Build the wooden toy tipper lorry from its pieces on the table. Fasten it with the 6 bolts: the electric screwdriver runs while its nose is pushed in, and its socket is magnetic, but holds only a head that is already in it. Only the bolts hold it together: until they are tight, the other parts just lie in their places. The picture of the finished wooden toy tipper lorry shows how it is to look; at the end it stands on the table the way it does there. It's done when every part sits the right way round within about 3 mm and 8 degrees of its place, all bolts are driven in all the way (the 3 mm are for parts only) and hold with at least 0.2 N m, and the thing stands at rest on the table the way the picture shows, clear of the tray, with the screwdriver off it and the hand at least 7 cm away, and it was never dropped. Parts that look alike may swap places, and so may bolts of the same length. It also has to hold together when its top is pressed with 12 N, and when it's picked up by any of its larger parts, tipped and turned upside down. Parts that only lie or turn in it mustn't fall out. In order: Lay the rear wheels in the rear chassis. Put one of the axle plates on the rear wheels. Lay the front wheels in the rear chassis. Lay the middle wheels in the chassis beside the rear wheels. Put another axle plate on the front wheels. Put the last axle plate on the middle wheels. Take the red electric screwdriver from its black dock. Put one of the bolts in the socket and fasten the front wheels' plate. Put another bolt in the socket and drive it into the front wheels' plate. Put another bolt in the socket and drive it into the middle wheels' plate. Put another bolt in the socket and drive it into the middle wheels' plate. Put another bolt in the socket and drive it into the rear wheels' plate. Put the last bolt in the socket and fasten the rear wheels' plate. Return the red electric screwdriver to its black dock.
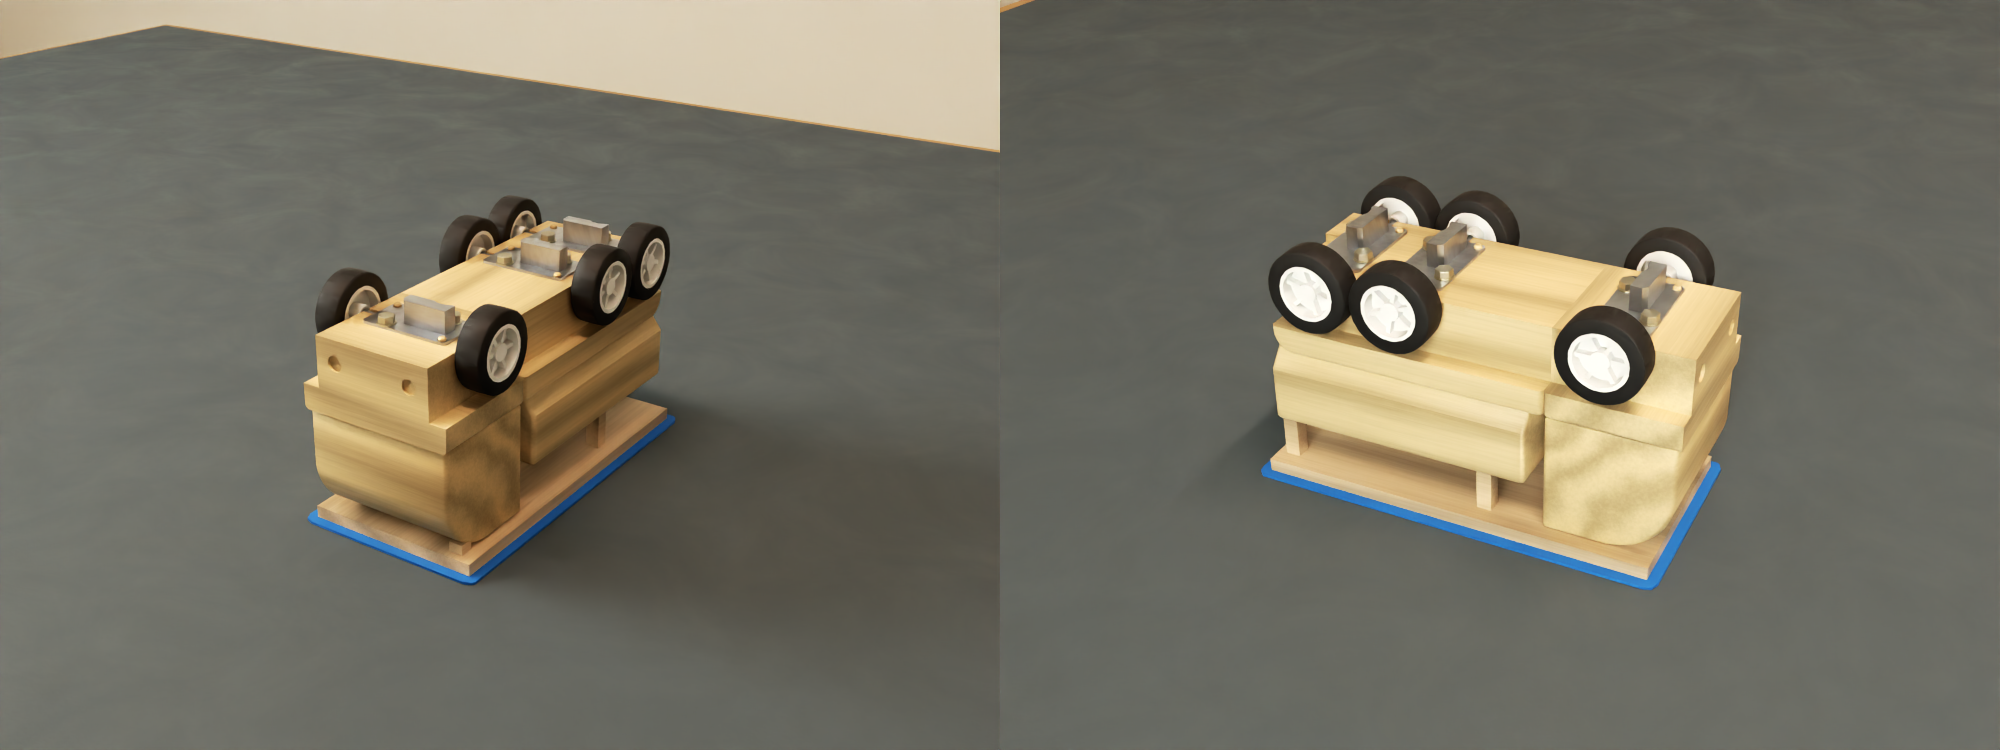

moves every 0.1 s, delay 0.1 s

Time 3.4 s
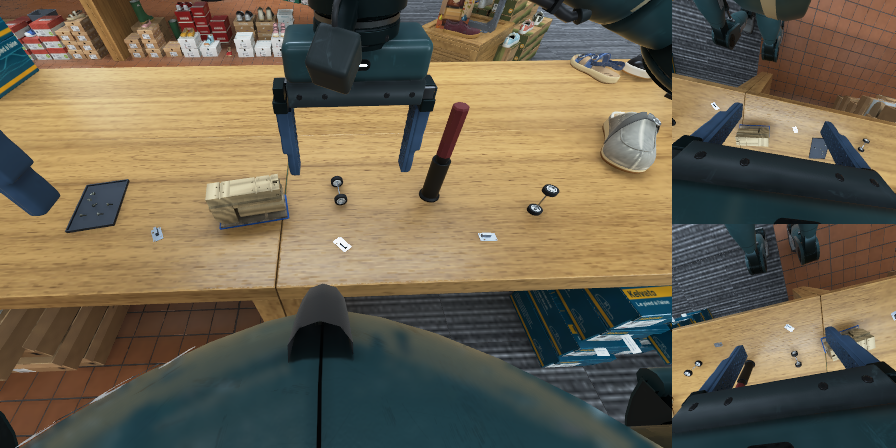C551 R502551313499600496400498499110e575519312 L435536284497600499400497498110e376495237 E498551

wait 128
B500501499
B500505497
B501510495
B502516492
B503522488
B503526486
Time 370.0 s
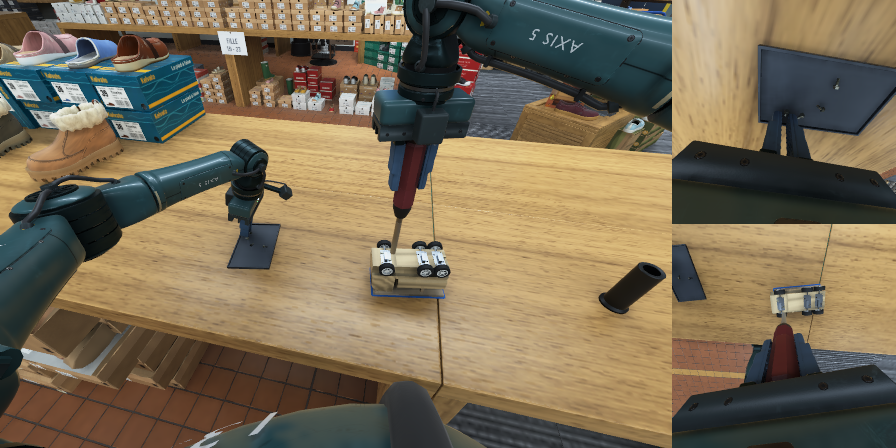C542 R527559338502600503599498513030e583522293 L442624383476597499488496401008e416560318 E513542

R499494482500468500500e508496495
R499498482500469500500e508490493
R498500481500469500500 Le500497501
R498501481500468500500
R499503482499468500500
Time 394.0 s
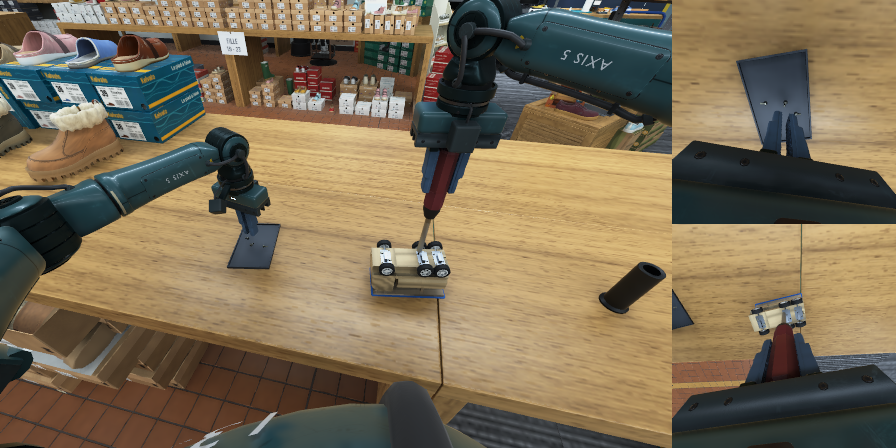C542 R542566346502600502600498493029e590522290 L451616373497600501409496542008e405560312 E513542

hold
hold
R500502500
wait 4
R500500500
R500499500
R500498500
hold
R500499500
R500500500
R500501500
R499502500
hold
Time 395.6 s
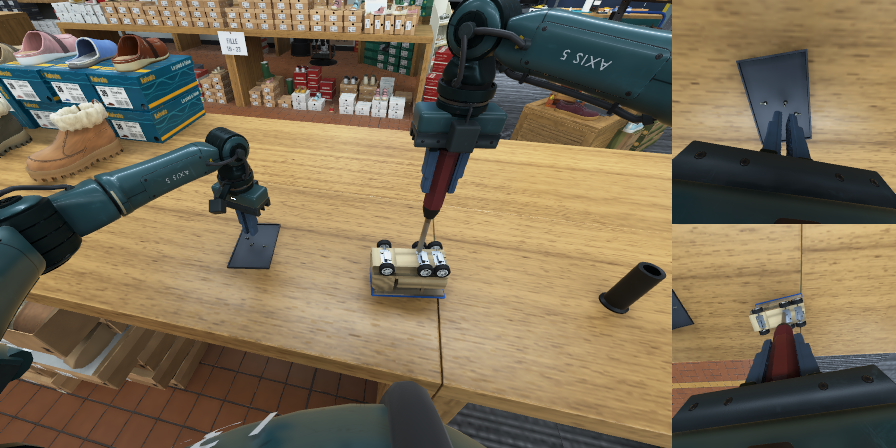C542 R542566346502600502600498493029e589522290 L451616373497600501409496542008e405560312 E513542

L500501500
R500502500
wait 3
R500501500
R500499500
R500498500
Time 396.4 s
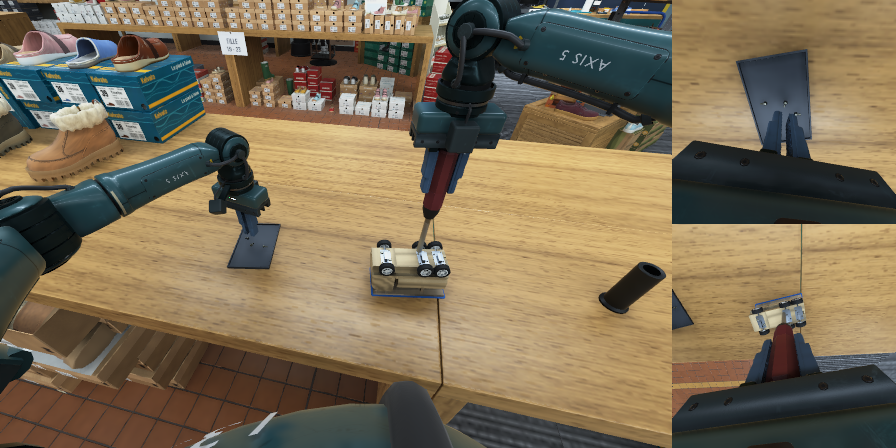C542 R542566346502600502600498493029e589522290 L451616373497600501409496542008e405560312 E513542

hold
hold
R500500500
R500501500
R501502500
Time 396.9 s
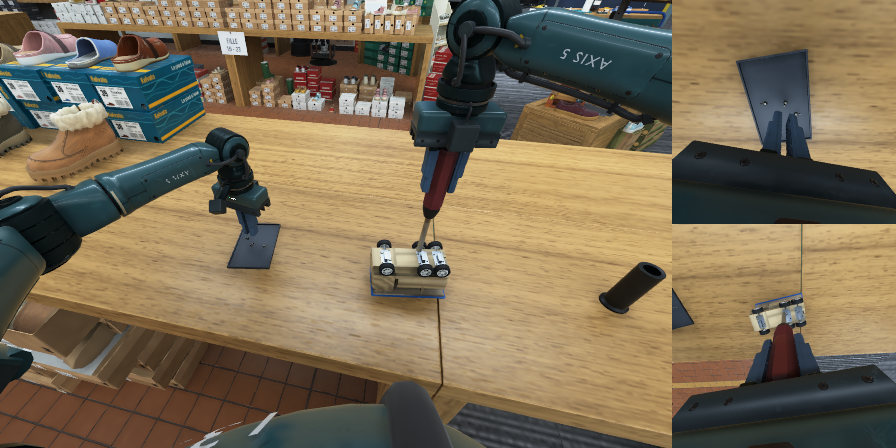C542 R542566346502600502600498494029e589522290 L451616373497600501409496542008e405560312 E513542

R501502500
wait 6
R500501500
R500498500
hold
R500498501
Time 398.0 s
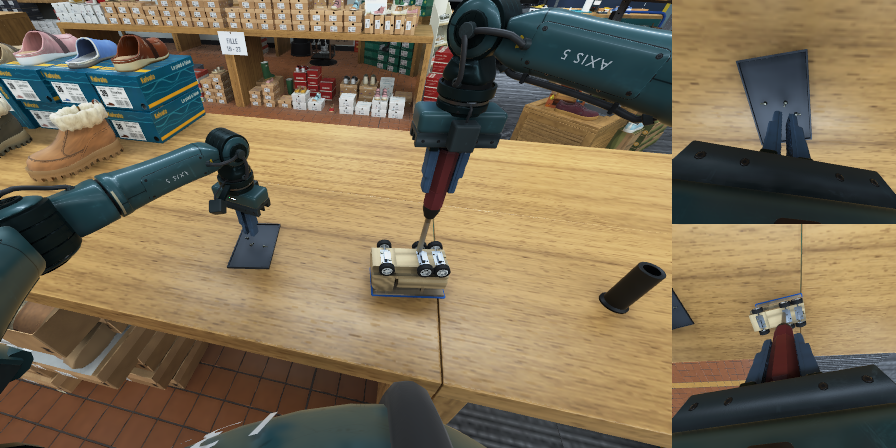C542 R542566346502600502600498493029e589522290 L451616373497600501409496542008e405560312 E513542

R500499500
R500500500
R500501500
R500502500
hold
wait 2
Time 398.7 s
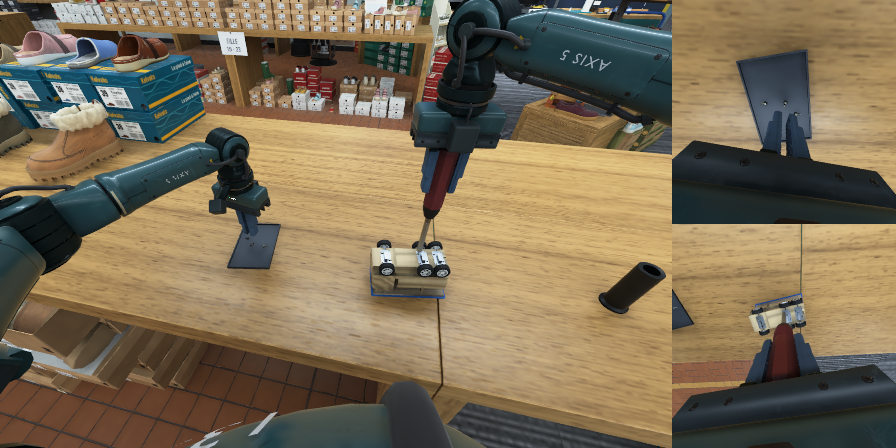C542 R542566346502600502600498493029e589522290 L451616373497600501409496542008e405560312 E513542

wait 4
R500500500
R500498500
hold
R499498500
R499499500
R500500500
R500501500
R500502500
hold
hold
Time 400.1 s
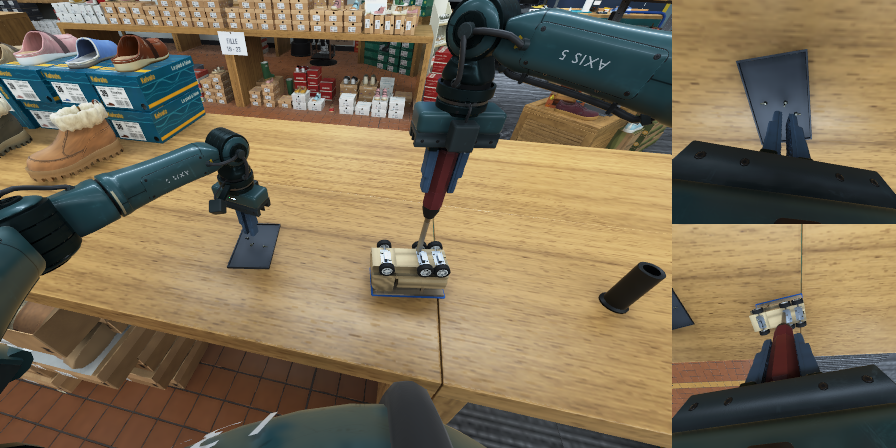C542 R542566346502600502600498493029e589523291 L451616373497600501409496542008e405560312 E513542

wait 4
R500500500
R500498500
R500497500
R500497499
R500499498
R500501499
R500501500
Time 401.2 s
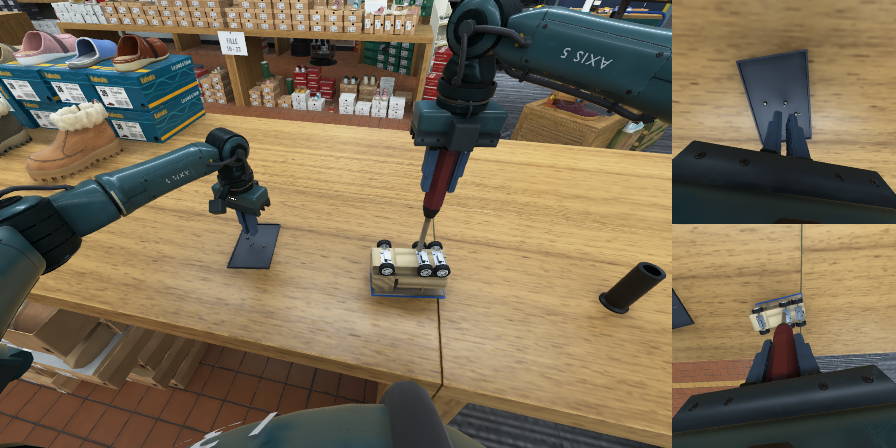C542 R542566346502600502600498494029e589522290 L451616373497600501409496542008e405560312 E513542

R500501500
R500501500
hold
hold
hold
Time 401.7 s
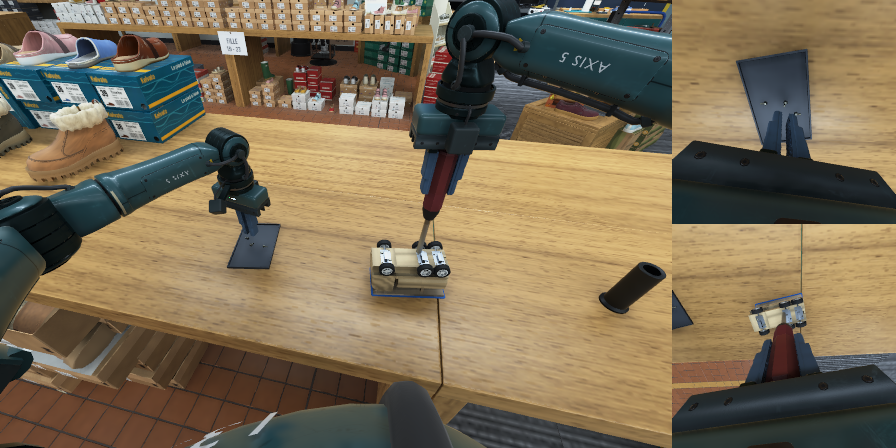C542 R542567346502600502600498494029e590523290 L451616373497600501409496542008e405560312 E513542

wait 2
R500501500
R500505500
R500507500
R500509500
hold
R500506500500501500500
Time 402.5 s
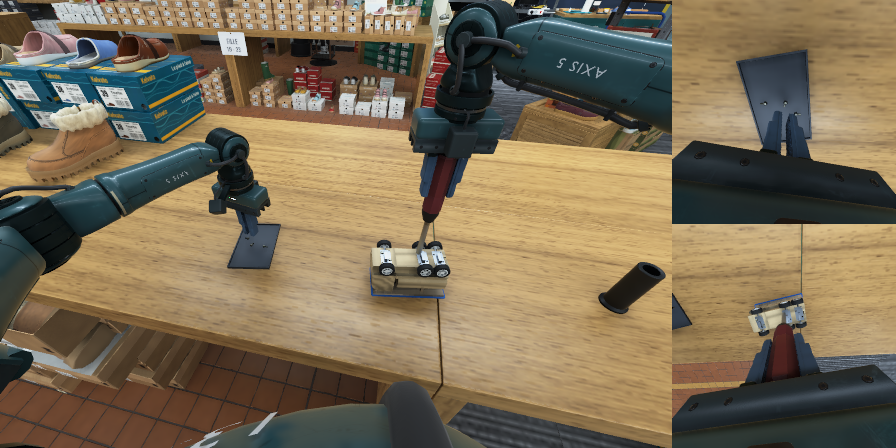C542 R542568346502600502600498494029e590524291 L451616373497600501409496542008e405560312 E513542

hold
R500505501500500500500
R500506501
hold
hold
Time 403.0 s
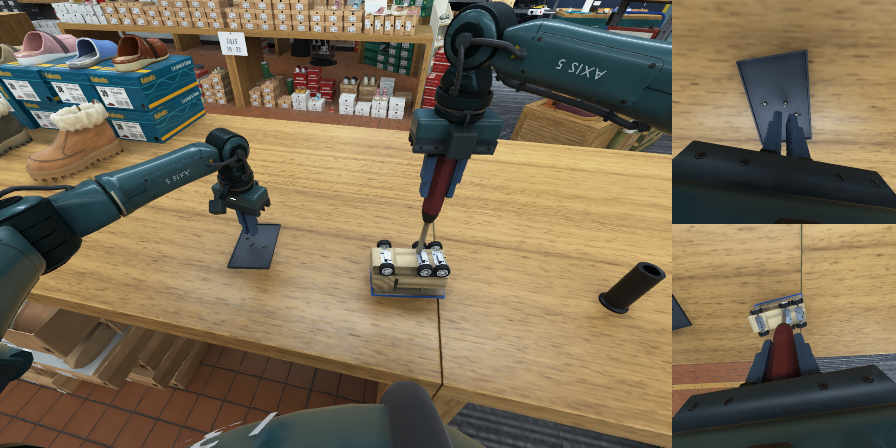C542 R542568346503600502600498493029e590524291 L451616373497600501409496542008e405560312 E513542

hold
hold
R500506500
hold
hold
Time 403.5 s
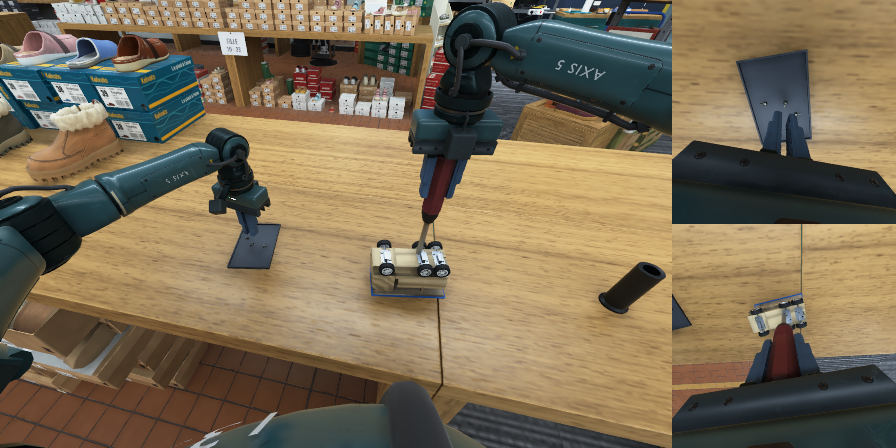C542 R542568346503600502600497493029e590524291 L451616373497600501409496542008e405560312 E513542

R501506501
hold
R500506501
hold
R500506500
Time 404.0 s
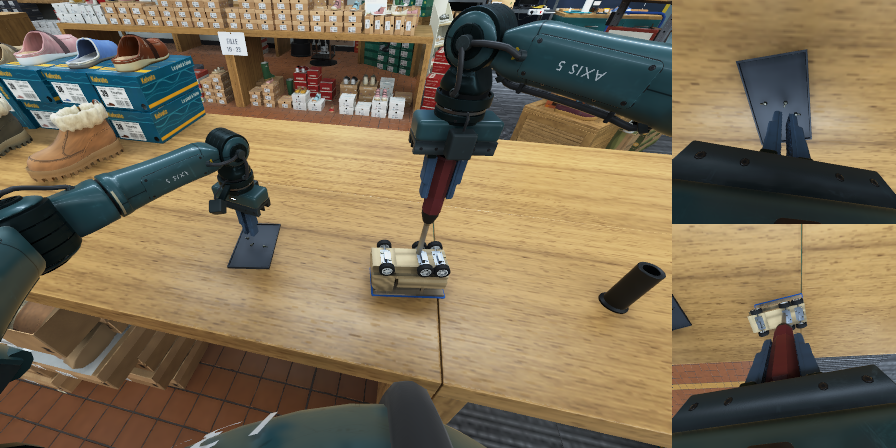C542 R542568346502600502600498493029e590524291 L451616373497600501409496542008e405560312 E513542

hold
hold
R500506501
hold
hold
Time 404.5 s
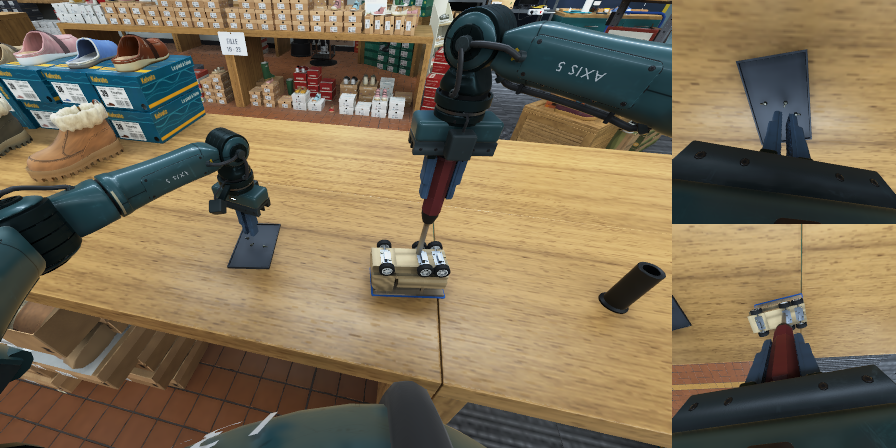C542 R542569346503600502600498493029e590524291 L451616373497600501409496542008e405560312 E513542

hold
R500506500
hold
hold
R500506501
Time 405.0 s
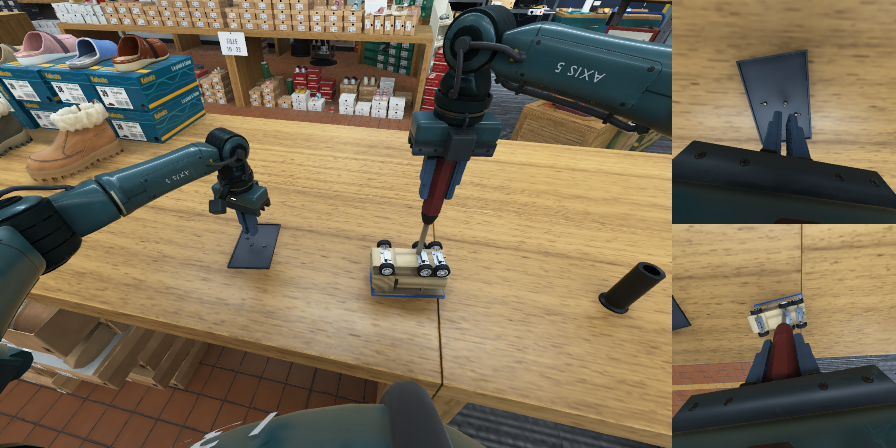C542 R542569346503600502600497493029e590524291 L451616373497600501409496542008e405560312 E513542

hold
hold
hold
hold
hold
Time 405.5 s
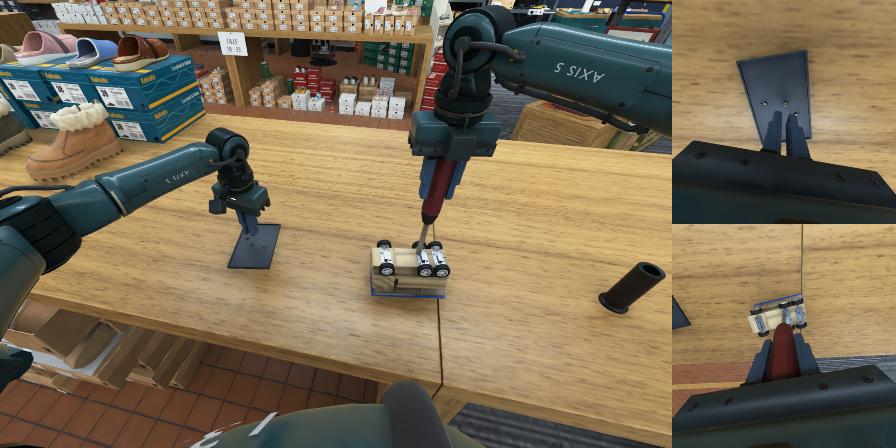C542 R542569346503600502600498493029e590524291 L451616373497600501409496542008e405560312 E513542

hold
Re502517502
hold
hold
L500500500
